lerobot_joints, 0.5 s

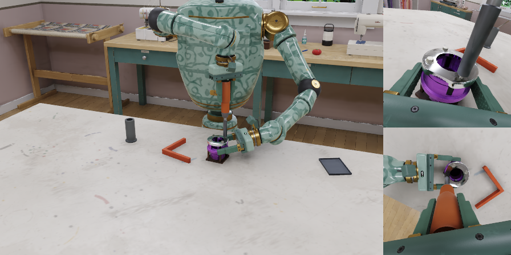R joints 113 -5 -106 67 -99 96 7, 508 69 236, 0 1 -100, 53 -85 -1, 34. L joints 42 32 -59 75 -54 45 -112, 526 50 50, 25 -94 -21, -97 -26 0, 80. Torso joints 296. Base. Camera 1846 183 705, -90 -16 -40, -17 99 -1
{"right_j1.pos": 113.0, "right_j2.pos": -4.7, "right_j3.pos": -105.9, "right_j4.pos": 67.3, "right_j5.pos": -98.8, "right_j6.pos": 95.5, "right_j7.pos": 7.1, "right_grip.pos": 31, "left_j1.pos": 42.3, "left_j2.pos": 32.3, "left_j3.pos": -58.7, "left_j4.pos": 75.1, "left_j5.pos": -54.1, "left_j6.pos": 44.6, "left_j7.pos": -112.1, "left_grip.pos": 72, "t1.pos": 296.5, "forward.pos": 0.0, "left.pos": 0.0, "turn_left.pos": 0.0}

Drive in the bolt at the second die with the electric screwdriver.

{"right_j1.pos": 112.7, "right_j2.pos": -4.9, "right_j3.pos": -106.1, "right_j4.pos": 67.0, "right_j5.pos": -98.8, "right_j6.pos": 95.5, "right_j7.pos": 7.0, "right_grip.pos": 1, "left_j1.pos": 42.3, "left_j2.pos": 32.3, "left_j3.pos": -58.7, "left_j4.pos": 75.1, "left_j5.pos": -54.1, "left_j6.pos": 44.5, "left_j7.pos": -112.0, "left_grip.pos": 62, "t1.pos": 296.3, "forward.pos": -0.2, "left.pos": 0.0, "turn_left.pos": 0.0}
